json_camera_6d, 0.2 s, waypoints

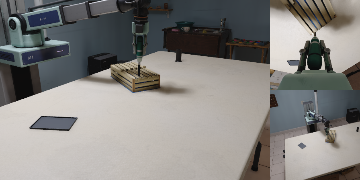R 22 -185 1200, -2 93 37, 99 8 -14, 30. Base. Camera 449, -1 -94 -35
{"arm": {"position": [0.022, -0.185, 1.200], "rotation": [0.164, -0.364, 0.917, 0.986, 0.082, -0.143], "gripper": 0.030}, "base": [0.000, 0.000, 0.000]}

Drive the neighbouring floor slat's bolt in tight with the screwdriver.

{"arm": {"position": [0.021, -0.186, 1.200], "rotation": [0.163, -0.364, 0.917, 0.986, 0.078, -0.145], "gripper": 0.000}, "base": [0.000, 0.000, 0.000]}
